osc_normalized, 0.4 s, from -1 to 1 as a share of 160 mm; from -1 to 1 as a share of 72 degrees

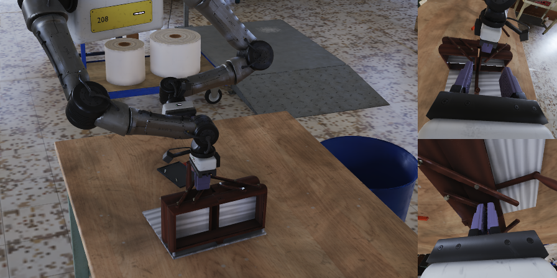R 467 36 182, 0 0 -100, -95 31 0, 6. L 309 84 274, 90 -26 -36, -27 -96 0, 54. Base. Camera 1778 -906 1174, -71 52 -46, 58 81 2

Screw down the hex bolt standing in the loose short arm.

[0.003, -0.004, 0.000, -0.004, 0.005, -0.714, 1.00, 0.000, 0.000, 0.000, 0.000, 0.000, 0.000, -0.15, 0.000, 0.000, 0.000]
